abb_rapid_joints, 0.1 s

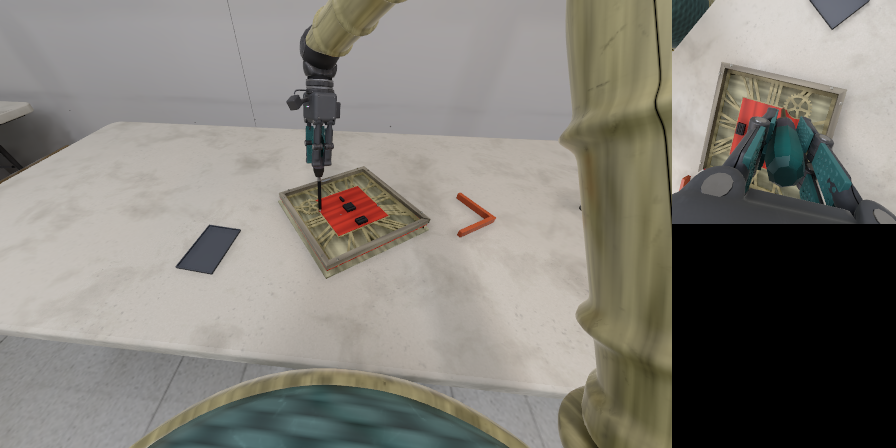R joints 144 -9 28 82 0 -77 87, 699 116 933, -31 1 -95, 80 54 -25, 27. Torso joints 406. Base. Head 6 44. Camera 131 9 1258, 71 8 -70, 11 -99 0
MoveAbsJ [143.8,-9.2,28.1,82.4,-0.2,-77.0,86.6], vmax, fine, tool0;
g_MoveTo 27.0;
Set_torso [406.4];
Set_base [0.0,0.0,0.0];
Set_head [6.2,44.4];

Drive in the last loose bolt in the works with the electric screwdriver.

MoveAbsJ [143.7,-9.5,28.0,82.5,-0.5,-77.1,86.7], vmax, fine, tool0;
g_MoveTo 1.3;
Set_base [0.1,0.0,0.0];
